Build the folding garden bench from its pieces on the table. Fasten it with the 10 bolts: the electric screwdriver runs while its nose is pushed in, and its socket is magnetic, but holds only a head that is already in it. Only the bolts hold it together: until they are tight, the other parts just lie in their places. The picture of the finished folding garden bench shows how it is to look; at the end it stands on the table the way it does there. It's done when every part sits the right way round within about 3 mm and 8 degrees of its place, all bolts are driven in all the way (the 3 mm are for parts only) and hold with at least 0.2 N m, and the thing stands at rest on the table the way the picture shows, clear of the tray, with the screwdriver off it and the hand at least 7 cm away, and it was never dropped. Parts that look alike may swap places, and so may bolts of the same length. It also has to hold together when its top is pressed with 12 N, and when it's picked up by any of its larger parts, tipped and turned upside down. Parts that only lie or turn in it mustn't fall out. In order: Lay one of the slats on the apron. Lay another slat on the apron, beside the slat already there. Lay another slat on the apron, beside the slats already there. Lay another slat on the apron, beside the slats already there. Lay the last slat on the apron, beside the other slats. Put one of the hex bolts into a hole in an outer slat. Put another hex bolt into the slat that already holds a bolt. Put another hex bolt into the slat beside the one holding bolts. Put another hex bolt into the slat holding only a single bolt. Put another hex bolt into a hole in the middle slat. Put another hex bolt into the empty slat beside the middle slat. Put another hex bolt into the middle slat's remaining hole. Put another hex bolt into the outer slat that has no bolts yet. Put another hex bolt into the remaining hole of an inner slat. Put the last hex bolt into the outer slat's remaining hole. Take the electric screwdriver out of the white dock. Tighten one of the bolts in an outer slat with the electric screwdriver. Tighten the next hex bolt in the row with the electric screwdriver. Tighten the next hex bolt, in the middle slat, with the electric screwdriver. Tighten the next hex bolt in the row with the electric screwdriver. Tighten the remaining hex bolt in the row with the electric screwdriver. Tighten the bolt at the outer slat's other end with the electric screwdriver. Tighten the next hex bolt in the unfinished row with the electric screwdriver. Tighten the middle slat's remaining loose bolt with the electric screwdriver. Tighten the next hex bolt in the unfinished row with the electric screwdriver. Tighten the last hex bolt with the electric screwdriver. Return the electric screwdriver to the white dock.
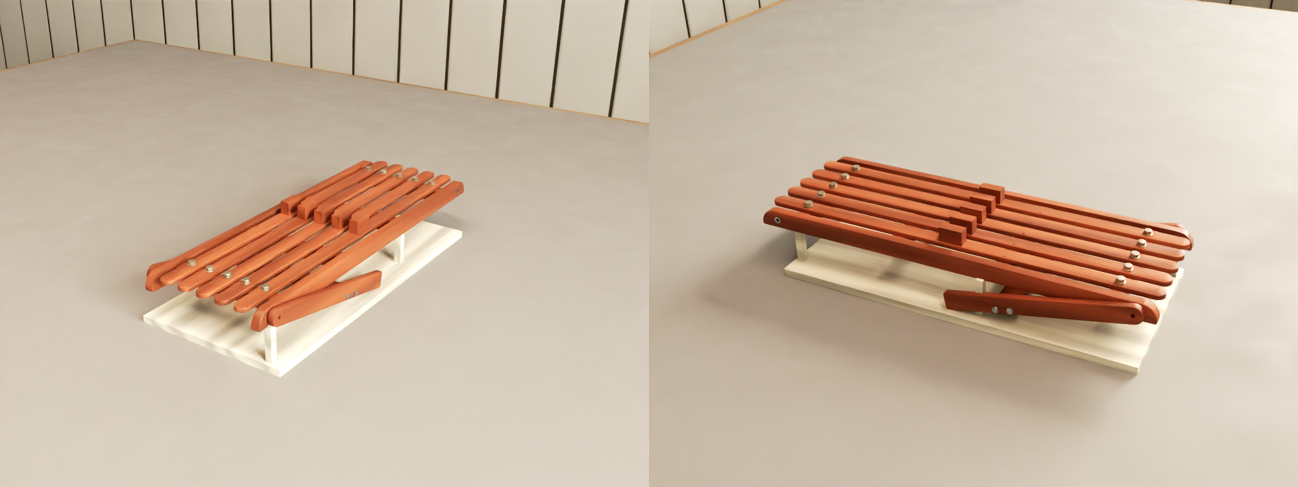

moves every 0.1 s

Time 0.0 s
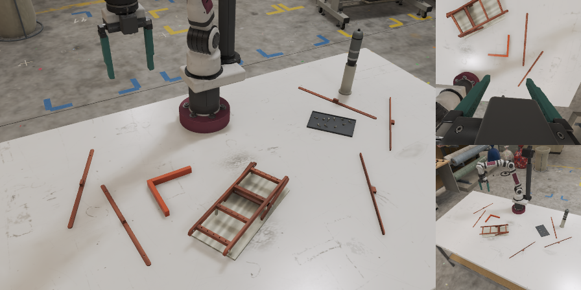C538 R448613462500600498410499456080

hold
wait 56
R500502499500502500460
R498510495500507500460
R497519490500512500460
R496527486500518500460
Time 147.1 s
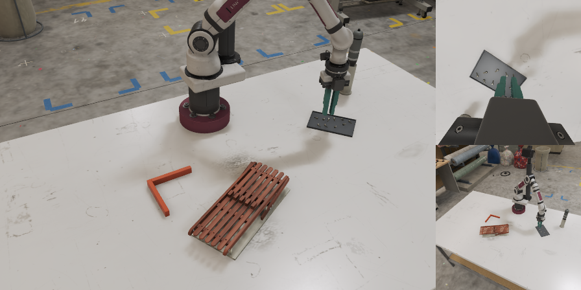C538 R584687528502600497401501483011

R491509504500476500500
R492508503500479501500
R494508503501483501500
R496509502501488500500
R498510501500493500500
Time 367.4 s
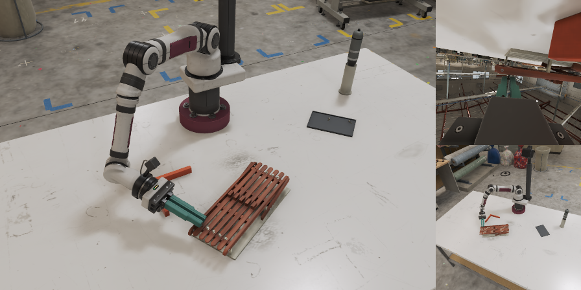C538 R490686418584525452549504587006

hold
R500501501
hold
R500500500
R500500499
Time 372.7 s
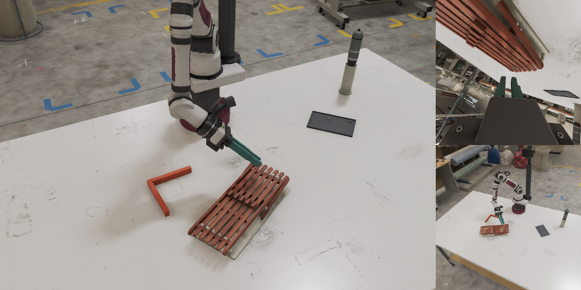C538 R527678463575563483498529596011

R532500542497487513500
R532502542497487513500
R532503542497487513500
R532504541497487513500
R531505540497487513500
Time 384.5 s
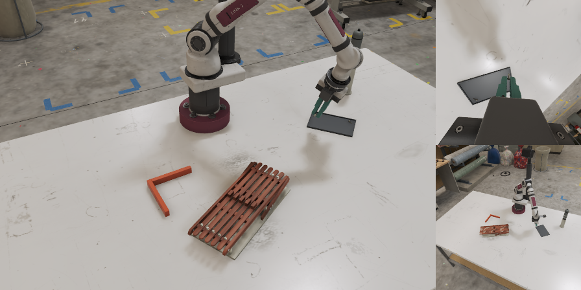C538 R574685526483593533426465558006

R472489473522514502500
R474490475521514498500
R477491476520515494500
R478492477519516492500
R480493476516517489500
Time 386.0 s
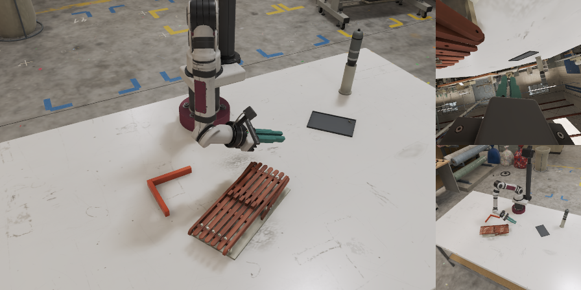C538 R542677486585537537473470591006

R484500473493523490500
R484501472492524491500
R483502471491524493500
R483503473491522495500
R484504475491521497500
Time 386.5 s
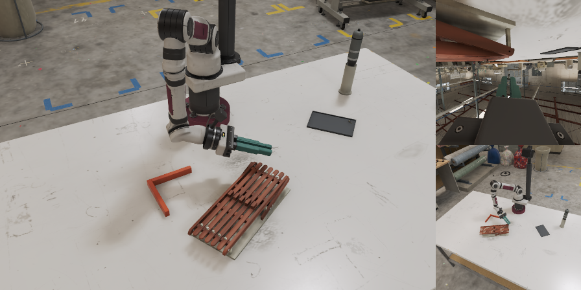C538 R533678472596527493511487599006

R486506479492519498500
R488507483494516499500
R492510489496510500500
R496512495498505500500
R499509498
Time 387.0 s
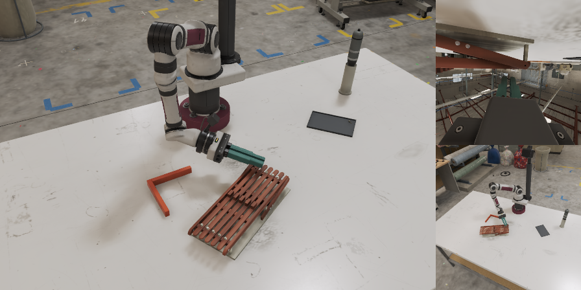C538 R529683466593523471531495595006

hold
R500501500
hold
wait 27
R499502499
R499504498
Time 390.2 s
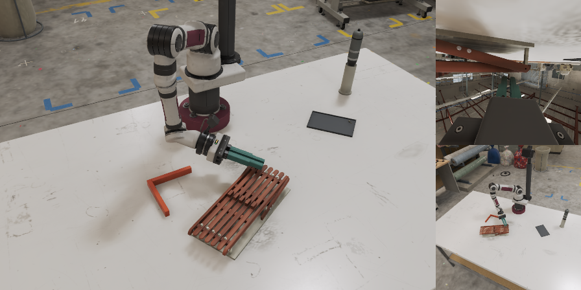C538 R529684466593524471531495595006

hold
R500502500
R500502501
R500502500
hold
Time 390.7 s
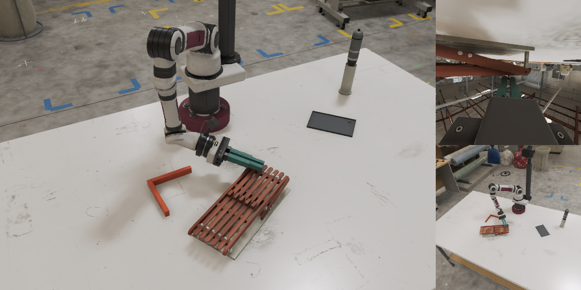C538 R529686466593524471531495595006

R500501500
R500502500
R500502500
R499502500
R499502500
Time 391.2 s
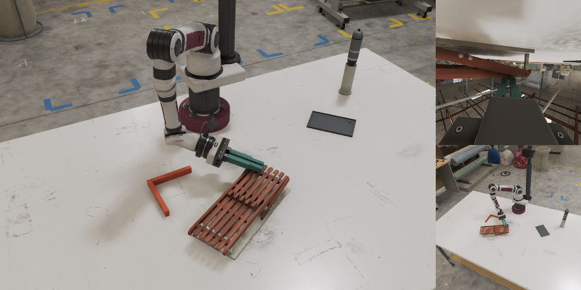C538 R529686466593524471531495595006

R500502500
hold
R500501500
R500502500
hold
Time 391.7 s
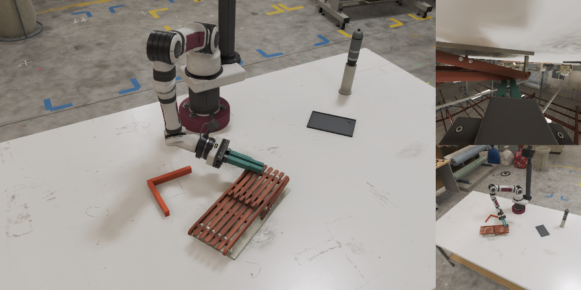C538 R529687466593524471531495595006

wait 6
R500500500500500500515
R500500500500500500504
hold
hold
hold
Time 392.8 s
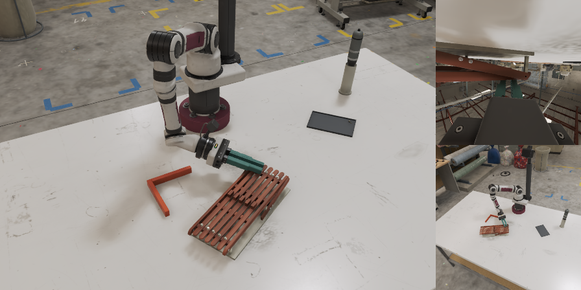C538 R529687466593524471531495595010

hold
hold
hold
hold
hold
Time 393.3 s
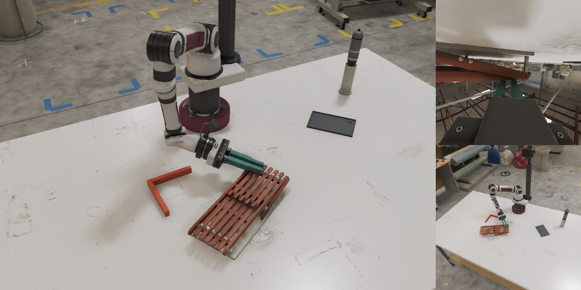C538 R529687466593524471531495595010

hold
hold
hold
hold
hold
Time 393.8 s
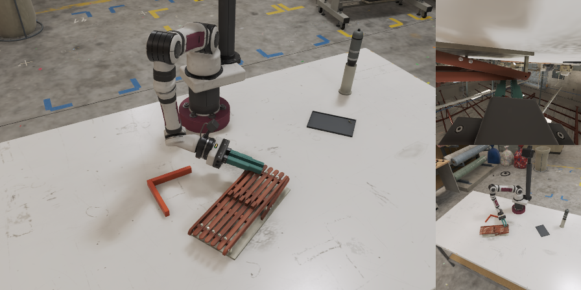C538 R529687466593524471531495595010

hold
hold
hold
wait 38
R500497500
R501493501
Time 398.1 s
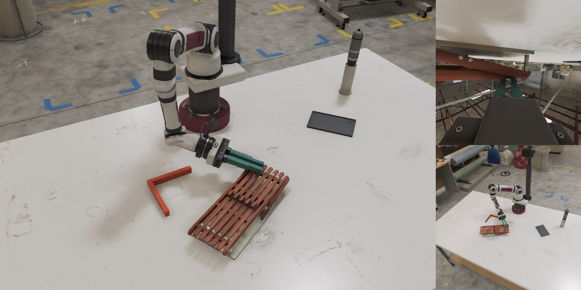C538 R529686466593524471531495595010

R505489504498497501500
R510486509495494503500
R518490515492489505500
R525495522489483507500
R528498526487480509500
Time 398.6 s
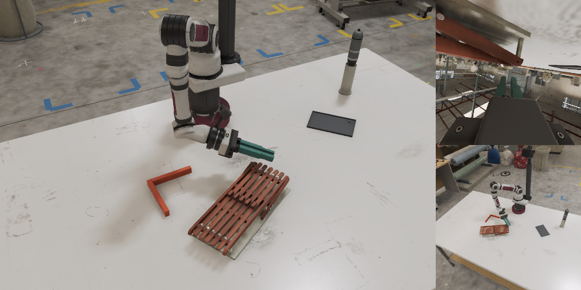C538 R538682473594530486511511599010

R528500528485480509500
R528501528485480509500
R528501527486479509500
R528500527486479509500
R529501527486479509500
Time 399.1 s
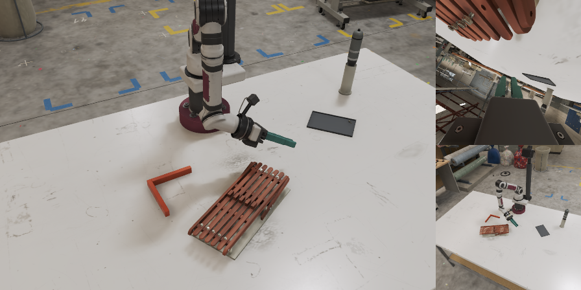C538 R552683487588547511470535589010

R528502527486480509500
R527502526486480509500
R527502526486479509500
R526503526486479509500
R525503526486480509500
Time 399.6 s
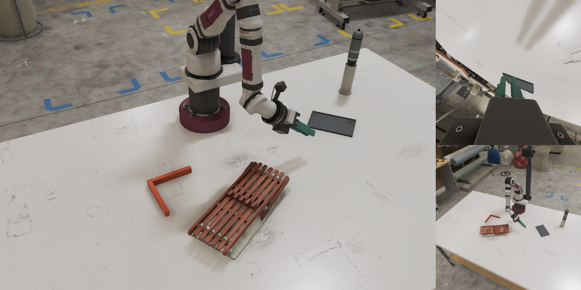C538 R566685500570567527434546559010

R525504525486480509500
R526504525485480509500
R525504524486480509500
R525505523486479509500
R526505523486479509500
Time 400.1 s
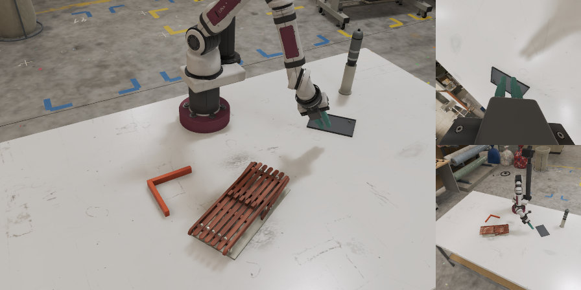C538 R580687511544585528410541516010

R526504522487481508500
R525504520487482508500
R523504519487483508500
R522504518488484507500
R522504518489483507500
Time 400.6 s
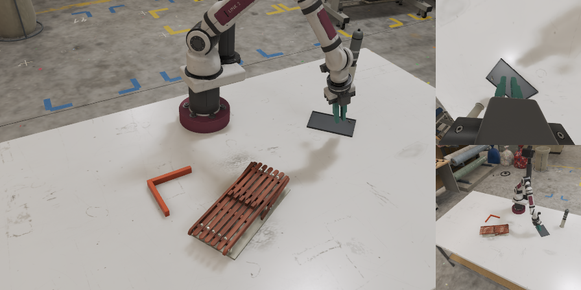C538 R594689521522596518406526477010

R523504518488482507500
R523504518488483507500
R523505517488483507500
R520504514489485506500
R517504511491488505500
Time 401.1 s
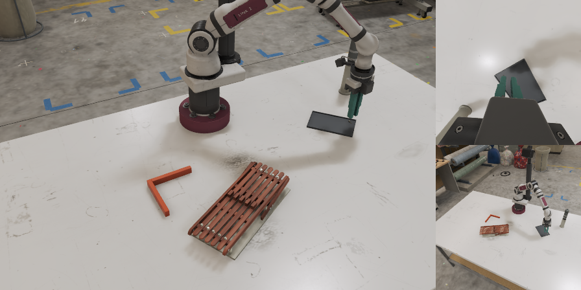C538 R606690529505600502416505446010

R511506508494492503500
R506509504497496501500
R503507501499498500500
hold
hold
hold
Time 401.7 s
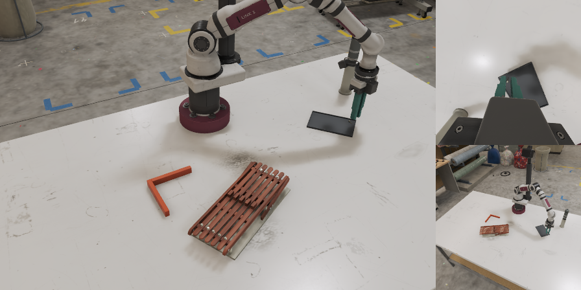C538 R609693531503600497419501441010

R500500500
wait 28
R500501501
R498504502500503500500
R496507504500507500500
R495510507500509500500
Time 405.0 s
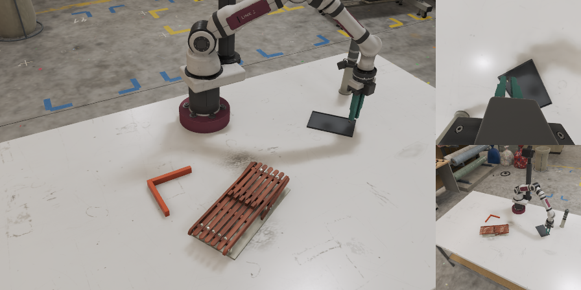C538 R608695532503600497416501445010

R496512508500509500500
R496512505500507500500
R497510502
R499507501501501500500
R500505501
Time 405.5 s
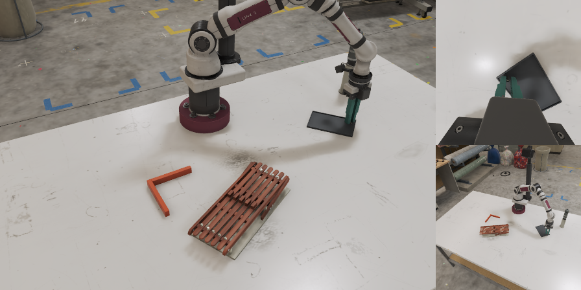C538 R606700534502600498411501454010

hold
hold
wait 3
R500502501500500500490
hold
hold
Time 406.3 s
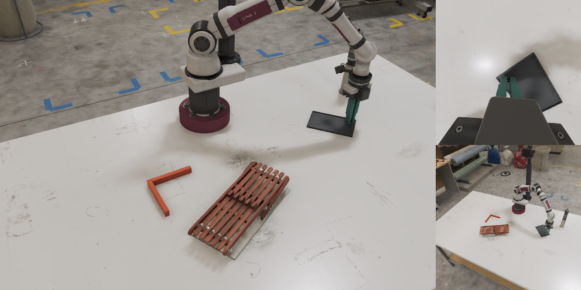C538 R606701534502600498411501454006

hold
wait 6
R500501499
R498500499
R497499498
R496499498
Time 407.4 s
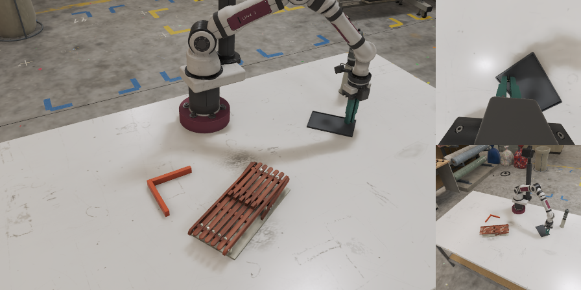C538 R606701534503600498411501454006

R496499498
R497499498
R497500498500500501515
R498500499500500501505
R500500500500500500500
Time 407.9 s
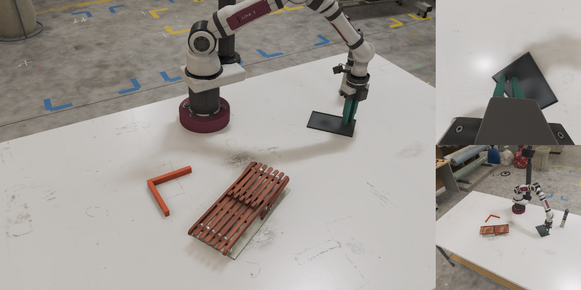C538 R604700533502600498411501454014

hold
hold
hold
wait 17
R499500501
R498501503
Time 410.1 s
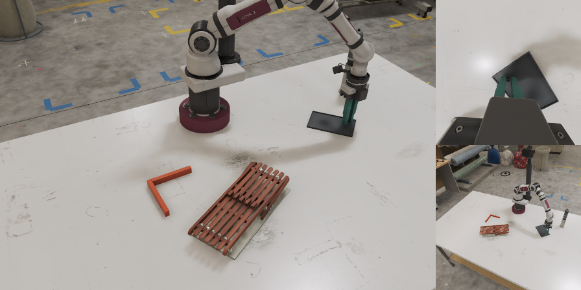C538 R604700534502600498411501454011

R498501503
R499501503
hold
hold
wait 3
R500501500500499500489
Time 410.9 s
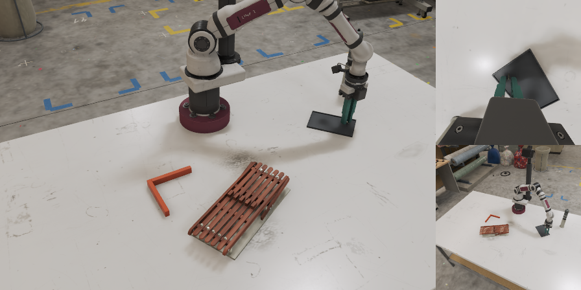C538 R604701535502600498411501454011

hold
hold
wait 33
R499500500
R498492500501501500500
R497482498502502499500
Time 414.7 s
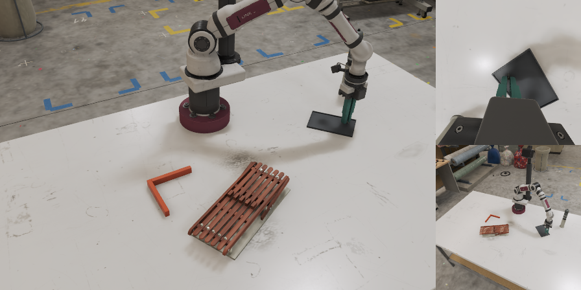C538 R603699535502600498411501454006

R489478491506507498500
R479480483511512496500
R471483477514516494500
R468485475516518494500
R467487474516518494500
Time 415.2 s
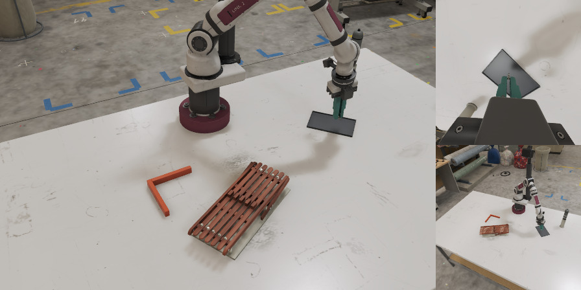C538 R591689526514598516404518477006

R468488473517518494500
R468489473517518494500
R468490472517518494500
R469490472516518494500
R469491472517519494500
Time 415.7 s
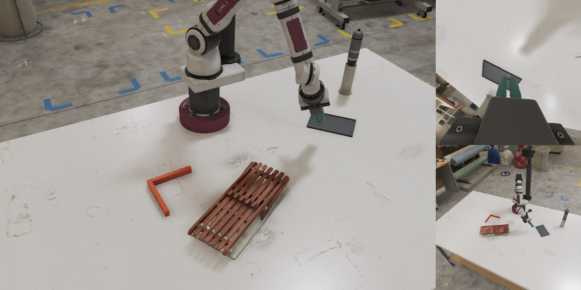C538 R573684512536586537407531518006

R469492473517519494500
R470494473517518493500
R470495472516518493500
R470495471517518494500
R470496472517518494500
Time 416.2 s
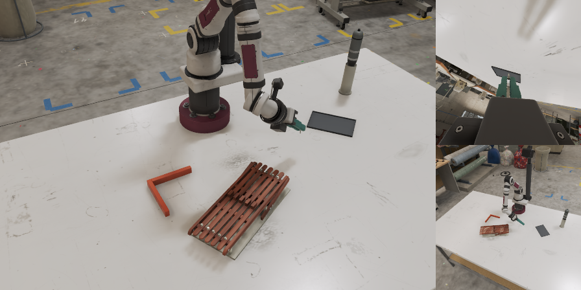C538 R556680499561566544425531558006

R468497471517519493500
R468498469517519493500
R469499468517518493500
R469500467517518493500
R468500468516518493500
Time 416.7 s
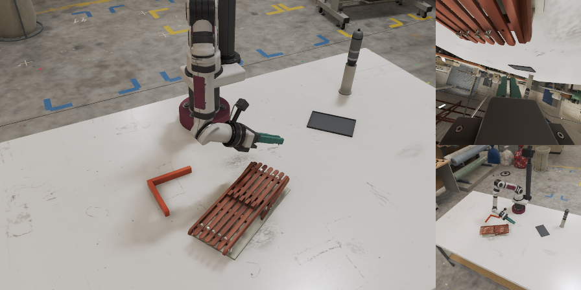C538 R539679483583542536454516587006

R469502469515518494500
R471505471515517494500
R476507475513514495500
R481508480510511496500
R489510487506507498500
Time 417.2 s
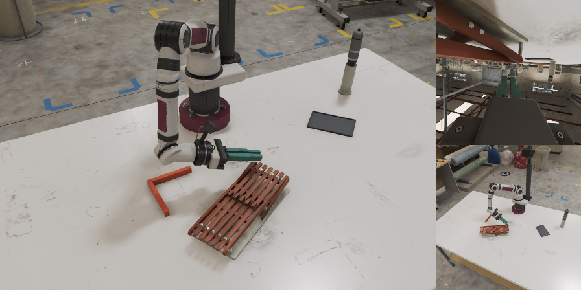C538 R525681470595525520481497598006

R495512494
R498509498501501500500
hold
hold
hold
hold
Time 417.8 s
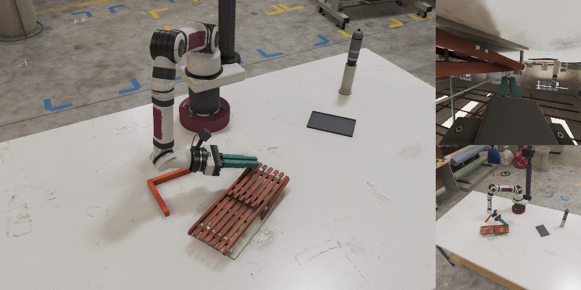C538 R524684468595524517483495598006

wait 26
R501501500
R502502500
R502503500
R500503501
R499502501
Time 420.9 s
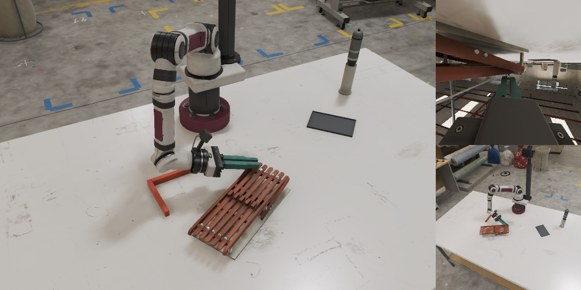C538 R525685468595524518483495598006

R500502500
hold
R500501500
R500501501
R500502501
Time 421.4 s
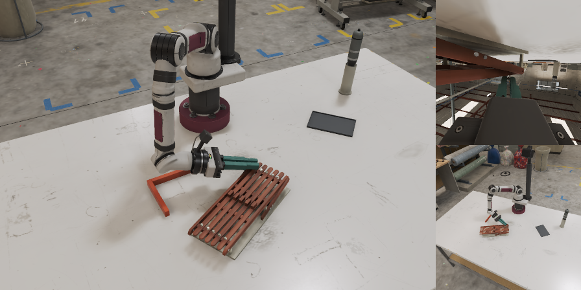C538 R525686469596524517483495598006

R500502500
R500503500
R500500500500500500500
hold
R500500500500500501500
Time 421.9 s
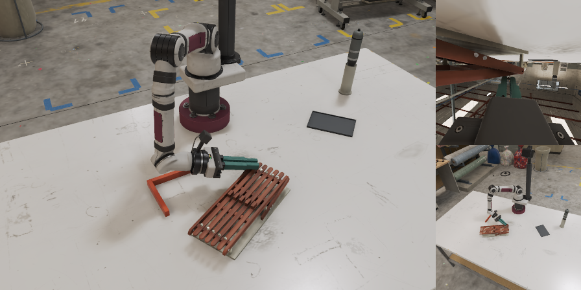C538 R525686469596523517483494598006

hold
hold
hold
hold
hold
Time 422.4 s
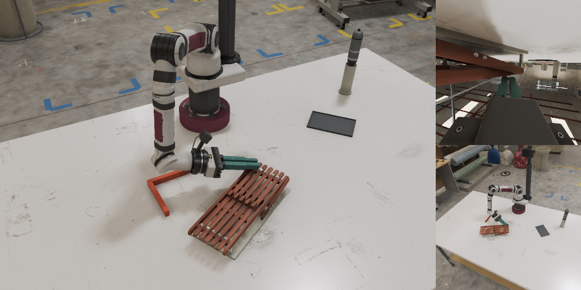C538 R525686469596524518483494598006

R500500499
hold
hold
R500501500
R501501500
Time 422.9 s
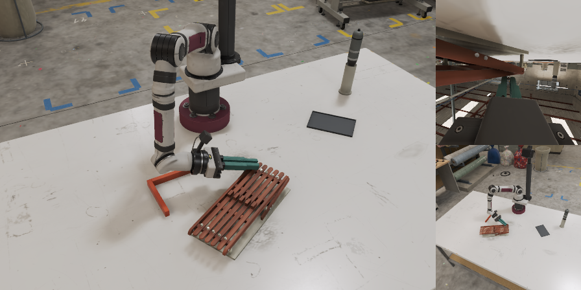C538 R525686468596524518483494598006

hold
R500501501
R499501501
hold
R500502500
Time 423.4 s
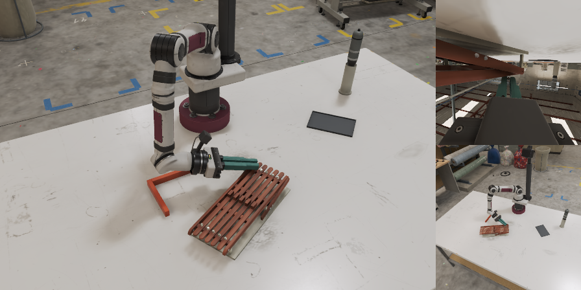C538 R524686468596524517484494598006

hold
R501502500
R501502500
hold
R500501500
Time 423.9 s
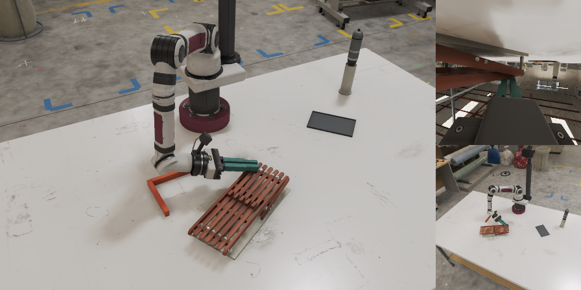C538 R525687468596524517483494598006

R500502501
hold
R501502501
hold
R500500500500500500500
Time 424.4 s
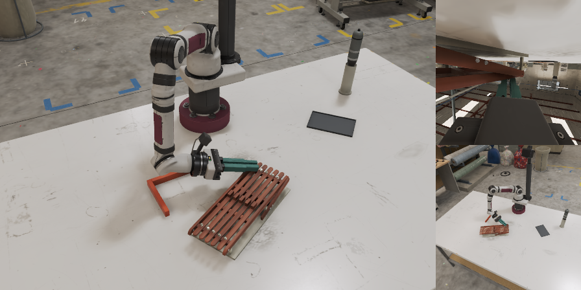C538 R524687468596523517484494598006

hold
hold
hold
hold
hold
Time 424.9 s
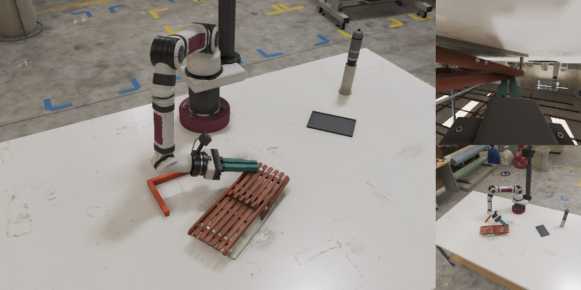C538 R524687468596524517484495599006

hold
R501500501500500501515
R501500501500500501505
hold
hold
hold
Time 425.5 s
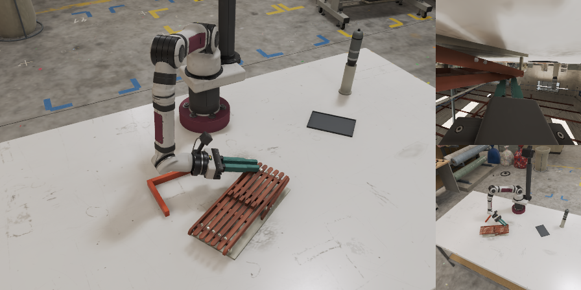C538 R525687469595524517484494599011

hold
hold
hold
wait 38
R500498500
R500494500
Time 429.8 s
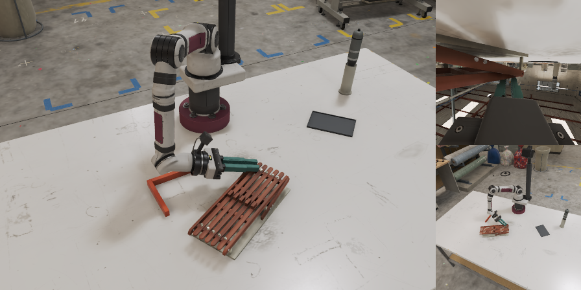C538 R525687469595524517484494599011

R501489502500498500500
R504482506500496501500
R509476514500490503500
R515471526501483506500
R518470533501477508540
